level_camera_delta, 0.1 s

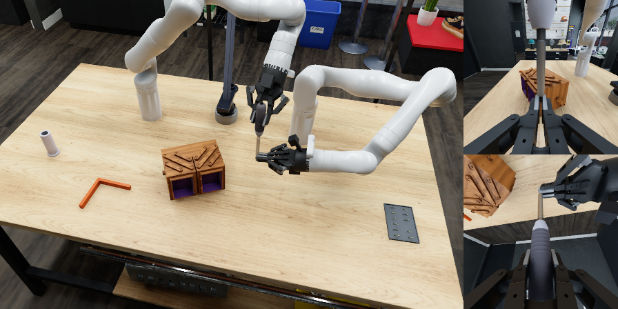R 91 685 847, -28 76 -58, 90 0 -44, 29. L 112 851 844, -97 14 22, 22 0 98, 3. Camera 1046, 1 70 71, 100 -1 0

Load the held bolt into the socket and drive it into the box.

R500498499500500500471 L500498500500500501499
